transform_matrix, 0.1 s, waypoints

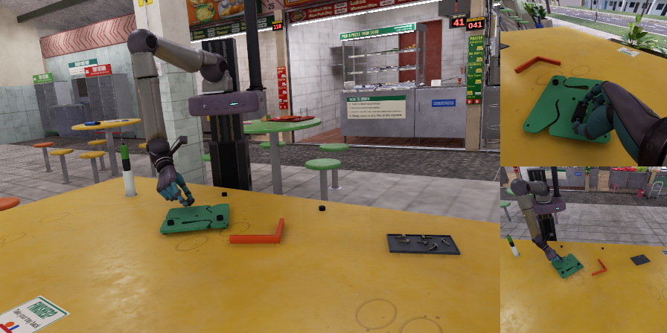R 500 -33 52, 5 54 -84, 100 -1 5, 28, tips 16 19 124, 15 78 125, 7 45 63, -10 43 56, -22 42 51. Base. Camera 1673 361 421, -96 -15 -22, -13 99 -8
matrix: -0.019 0.999 0.046 0.500 0.840 -0.009 0.543 -0.033 0.543 0.049 -0.838 0.052; gripper: 0.028; thumb: 0.016 0.019 0.124; index: 0.015 0.078 0.125; middle: 0.007 0.045 0.063; ring: -0.010 0.043 0.056; little: -0.022 0.042 0.051
base: 0.000 0.000 0.000

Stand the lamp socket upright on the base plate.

matrix: -0.091 0.995 -0.042 0.504 0.804 0.098 0.586 -0.032 0.587 0.019 -0.809 0.053; gripper: 0.013; thumb: 0.016 0.028 0.123; index: 0.016 0.069 0.124; middle: 0.007 0.044 0.063; little: -0.021 0.041 0.052
